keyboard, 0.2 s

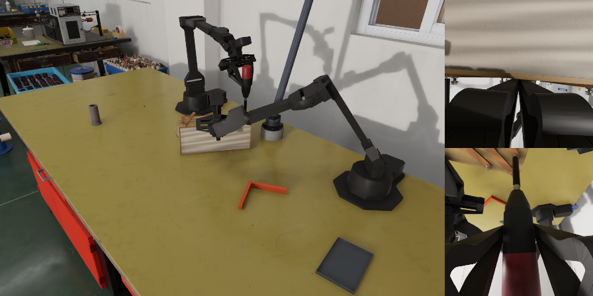R 95 393 1167, 38 66 -64, 86 0 51, 36. L -22 529 1117, -8 31 95, -100 1 -9, 0. Camera 664, 0 50 86, 100 -1 0

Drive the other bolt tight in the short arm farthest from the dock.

R> x10
